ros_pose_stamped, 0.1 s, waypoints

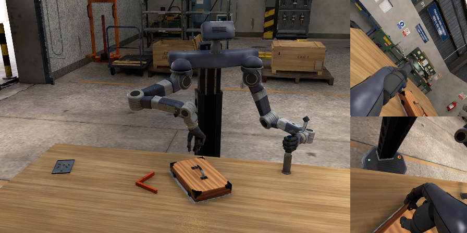R 356 -192 99, 26 -24 -94, -53 77 -35, 28, tips 15 25 124, 24 68 126, 6 68 125, -10 40 66, -21 40 59. L 484 229 191, -7 -99 8, -99 6 -11, 0, tips 64 -95 80, 22 -59 88, 5 -59 92, -12 -55 87, -31 -68 91. Base. Camera 2060 -516 946, -93 13 -35, 14 99 -1
right_pose: {position: {x: 0.3560, y: -0.1919, z: 0.0991}, orientation: {x: -0.299, y: 0.937, z: -0.156, w: 0.090}}
right_gripper: {position: 0.0280}
right_thumb: {thumb_x: 0.0153, thumb_y: 0.0250, thumb_z: 0.1242}
right_index: {index_x: 0.0236, index_y: 0.0679, index_z: 0.1257}
right_middle: {middle_x: 0.0063, middle_y: 0.0681, middle_z: 0.1254}
right_ring: {ring_x: -0.0096, ring_y: 0.0400, ring_z: 0.0660}
right_little: {little_x: -0.0214, little_y: 0.0395, little_z: 0.0595}
left_pose: {position: {x: 0.4841, y: 0.2293, z: 0.1909}, orientation: {x: 0.433, y: -0.521, z: 0.531, w: 0.509}}
left_gripper: {position: 0.0000}
left_thumb: {thumb_x: 0.0644, thumb_y: -0.0953, thumb_z: 0.0800}
left_index: {index_x: 0.0222, index_y: -0.0589, index_z: 0.0879}
left_middle: {middle_x: 0.0046, middle_y: -0.0590, middle_z: 0.0918}
left_ring: {ring_x: -0.0124, ring_y: -0.0552, ring_z: 0.0866}
left_little: {little_x: -0.0314, little_y: -0.0681, little_z: 0.0911}
base: {forward: 0.0000, left: 0.0000, turn_left: 0.000}

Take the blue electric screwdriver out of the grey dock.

right_pose: {position: {x: 0.3559, y: -0.1922, z: 0.0991}, orientation: {x: -0.299, y: 0.937, z: -0.156, w: 0.090}}
right_gripper: {position: 0.0281}
right_thumb: {thumb_x: 0.0153, thumb_y: 0.0251, thumb_z: 0.1243}
right_index: {index_x: 0.0235, index_y: 0.0685, index_z: 0.1259}
right_ring: {ring_x: -0.0097, ring_y: 0.0399, ring_z: 0.0655}
right_little: {little_x: -0.0213, little_y: 0.0386, little_z: 0.0589}
left_pose: {position: {x: 0.4837, y: 0.2289, z: 0.1907}, orientation: {x: 0.432, y: -0.520, z: 0.531, w: 0.510}}
left_thumb: {thumb_x: 0.0645, thumb_y: -0.0953, thumb_z: 0.0799}
left_index: {index_x: 0.0224, index_y: -0.0616, index_z: 0.0925}
left_middle: {middle_x: 0.0046, middle_y: -0.0550, middle_z: 0.0839}
left_ring: {ring_x: -0.0124, ring_y: -0.0513, ring_z: 0.0798}
left_little: {little_x: -0.0316, little_y: -0.0676, little_z: 0.0907}
base: {forward: 0.0000, left: 0.0000, turn_left: 0.001}
